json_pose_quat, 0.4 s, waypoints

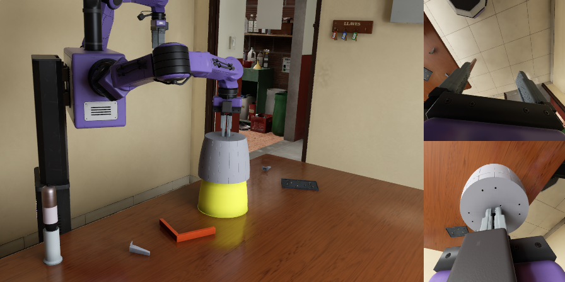R 440 -299 275, 0 0 -100, -90 43 0, 7. L 406 426 522, 0 0 -100, 0 100 0, 94. Base. Camera -165 -1579 619, 38 89 -26, 92 -39 4
{"right": {"position": [0.440, -0.299, 0.275], "rotation": [0.001, 0.532, -0.847, 0.000], "gripper": 0.007}, "left": {"position": [0.406, 0.426, 0.522], "rotation": [0.001, 0.000, -1.000, 0.001], "gripper": 0.094}, "base": [0.000, 0.000, 0.000]}

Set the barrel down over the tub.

{"right": {"position": [0.443, -0.302, 0.207], "rotation": [0.000, 0.532, -0.847, 0.000], "gripper": 0.004}, "left": {"position": [0.405, 0.427, 0.522]}, "base": [0.000, 0.000, 0.001]}
